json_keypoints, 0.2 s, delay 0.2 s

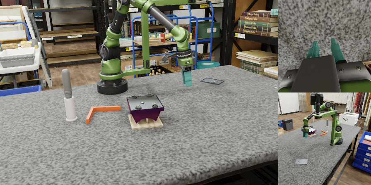R 328 285 97, 3 14 -99, 97 -25 0, 34. Camera 1345 -289 467, -89 29 -34, 33 94 -4
{"arm": {"points": [324.2, 268.7, 215.4, 302.2, 291.9, 96.7, 354.3, 278.6, 96.6]}}

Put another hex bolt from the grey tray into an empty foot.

{"arm": {"points": [271.0, 349.7, 202.1, 247.7, 368.4, 82.9, 299.9, 355.4, 82.7]}}
